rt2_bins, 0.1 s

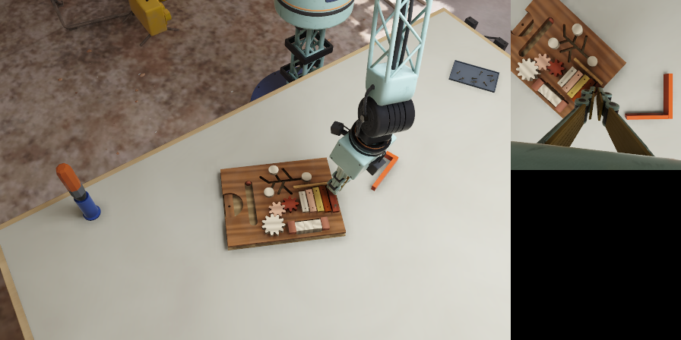R 674 -425 68, -17 -7 -98, -17 99 -4, 5. Base. Camera 1098 -937 1103, -47 29 -83, 54 84 -1

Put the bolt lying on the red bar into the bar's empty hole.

0 129 128 127 128 128 128 255 128 128 128
